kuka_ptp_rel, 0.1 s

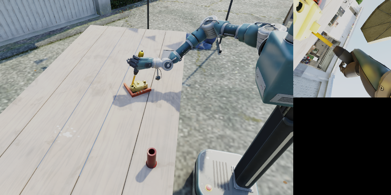R joints 74 50 -111 84 -68 -47 69, 719 -240 939, 93 -36 9, 34 93 15, 0, tips 11 46 121, 17 53 124, 6 40 73, -10 40 71, -24 38 68. Torso joints 671. Base. Camera 422 677 1538, 15 -71 -69, -98 -20 -1

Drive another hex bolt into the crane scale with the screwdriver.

GRIP(0.3)
